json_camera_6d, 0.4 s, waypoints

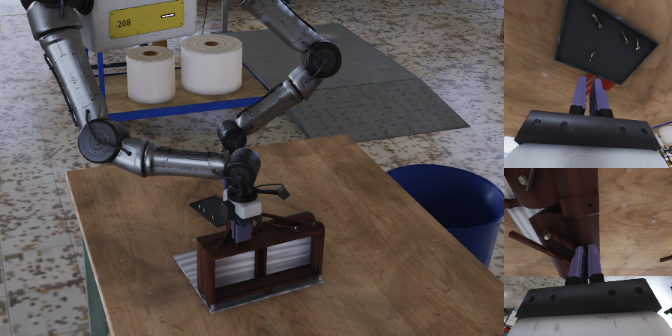R -24 154 1835, -2 89 46, 50 41 -76, 6. L -59 62 2274, -2 89 46, -76 -31 57, 10. Base. Camera 1174, 2 -89 -46
{"right": {"position": [-0.024, 0.154, 1.835], "rotation": [0.866, -0.216, 0.450, 0.499, 0.410, -0.764], "gripper": 0.006}, "left": {"position": [-0.059, 0.062, 2.274], "rotation": [-0.647, 0.344, -0.680, -0.762, -0.312, 0.567], "gripper": 0.010}, "base": [0.000, 0.000, 0.000]}

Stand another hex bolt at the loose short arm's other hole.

{"right": {"position": [-0.024, 0.158, 1.835], "rotation": [0.866, -0.216, 0.450, 0.499, 0.409, -0.764], "gripper": 0.016}, "left": {"position": [-0.059, 0.062, 2.274], "rotation": [-0.647, 0.344, -0.680, -0.762, -0.312, 0.567], "gripper": 0.010}, "base": [0.000, 0.000, 0.000]}
